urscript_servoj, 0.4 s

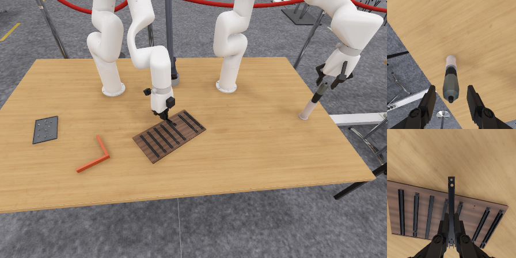R joints -53 -24 97 138 35 45 152, 355 -47 844, 0 -1 -100, -73 69 -1, 9. L joints -20 -2 -33 118 -1 64 -78, 337 698 991, 0 0 -100, -43 -90 0, 56. Camera 1005 -18 1514, -63 11 -77, 11 99 6
servoj([-0.9288, -0.4217, 1.7009, 2.4135, 0.6038, 0.7770, 2.6506]) # right
rq_move(230) # right
servoj([-0.3514, -0.0325, -0.5700, 2.0616, -0.0143, 1.1093, -1.3587]) # left
rq_move(95) # left

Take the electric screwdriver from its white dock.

servoj([-1.1913, -0.6152, 1.9981, 2.1732, 0.7747, 0.8490, 2.8399]) # right
rq_move(255) # right
servoj([-0.3544, -0.0045, -0.5729, 2.1174, 0.0026, 1.0252, -1.3744]) # left
